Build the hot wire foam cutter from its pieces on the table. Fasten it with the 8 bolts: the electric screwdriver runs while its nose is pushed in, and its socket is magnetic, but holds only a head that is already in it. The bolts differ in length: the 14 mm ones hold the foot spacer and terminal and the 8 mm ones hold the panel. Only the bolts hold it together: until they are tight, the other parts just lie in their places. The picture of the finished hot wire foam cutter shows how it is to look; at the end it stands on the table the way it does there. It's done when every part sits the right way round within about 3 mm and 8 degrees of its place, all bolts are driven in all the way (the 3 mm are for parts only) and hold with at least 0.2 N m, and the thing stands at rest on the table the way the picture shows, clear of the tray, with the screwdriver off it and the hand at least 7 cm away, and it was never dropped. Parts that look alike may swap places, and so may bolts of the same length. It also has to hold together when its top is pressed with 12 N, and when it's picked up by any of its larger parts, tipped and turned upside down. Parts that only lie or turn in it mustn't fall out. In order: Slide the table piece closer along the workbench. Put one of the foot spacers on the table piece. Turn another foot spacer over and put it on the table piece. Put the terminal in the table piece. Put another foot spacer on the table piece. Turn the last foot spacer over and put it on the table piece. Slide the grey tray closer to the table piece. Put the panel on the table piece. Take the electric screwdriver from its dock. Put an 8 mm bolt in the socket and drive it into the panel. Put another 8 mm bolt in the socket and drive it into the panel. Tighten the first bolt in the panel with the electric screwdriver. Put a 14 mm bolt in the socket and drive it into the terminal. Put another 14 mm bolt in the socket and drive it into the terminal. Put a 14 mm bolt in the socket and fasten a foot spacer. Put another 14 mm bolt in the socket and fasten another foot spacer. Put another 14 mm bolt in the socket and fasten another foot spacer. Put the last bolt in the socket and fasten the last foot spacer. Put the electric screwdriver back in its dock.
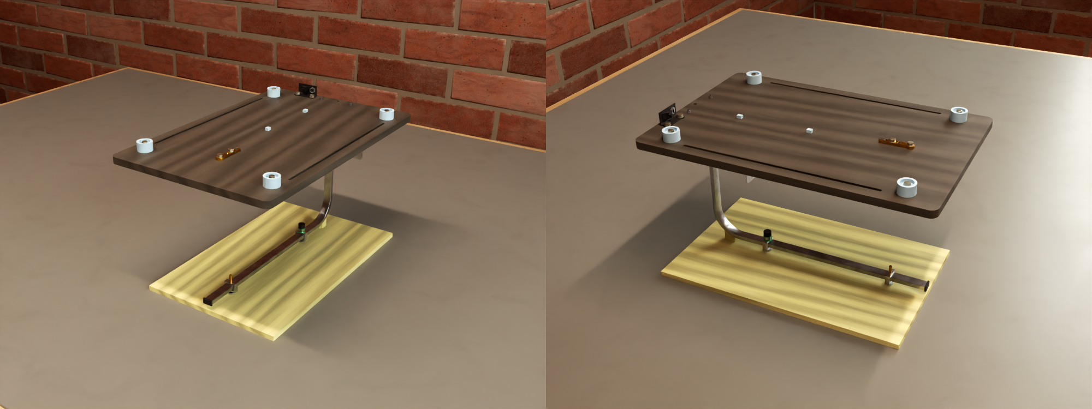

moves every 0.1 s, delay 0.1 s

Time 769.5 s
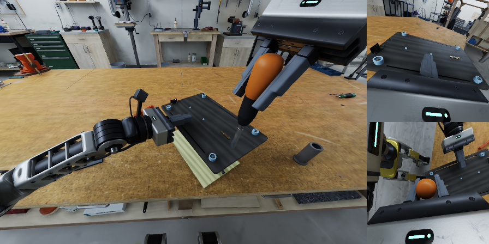C542 R527526292454587481462500593034e612498268 L503561324584519550552497415000e394571268 E498542

R549503512500497499500e516517483 L450493498479495509500
R548506511500497499500 L448493497478494510500
R548510511500497499500 L448493497478493510500
R548514512500497500500 L447493496478492511500
R548515512500497500500 L447493496478492511500
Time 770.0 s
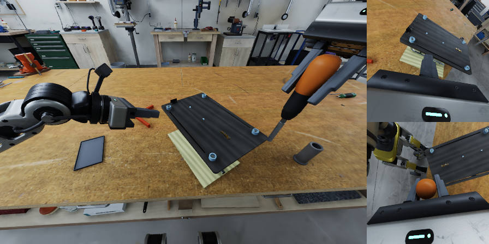C542 R553529298455587479457500590034e621509259 L478557322574550545562476425000e379549260 E498542

R547515511500497499500 L446492495479491511500
R547516511500497499500 L446491496480490512500
R547516511500497499500 L446491496481489512500
R548515512500497500500 L446491496481488513500
R548514512500497500500e501501498 L445492496482487514500
